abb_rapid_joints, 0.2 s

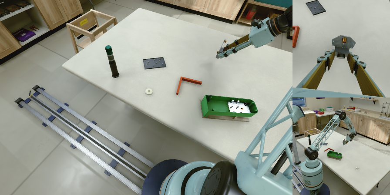R joints 32 43 99 47 52 -128, 796 -253 91, 27 51 -82, 88 -48 -1, 49. Torso joints 7. Base. Head 2 57. Camera 51 213 664, 55 2 -84, 4 -100 0
MoveAbsJ [31.9,43.4,99.5,47.2,51.6,-128.5], vmax, fine, tool0;
g_MoveTo 49.1;
Set_torso [6.9];
Set_base [0.0,0.0,0.0];
Set_head [2.5,56.6];

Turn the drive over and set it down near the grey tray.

MoveAbsJ [31.2,42.8,100.2,46.6,50.8,-126.2], vmax, fine, tool0;
g_MoveTo 39.5;
Set_base [0.0,0.1,0.0];
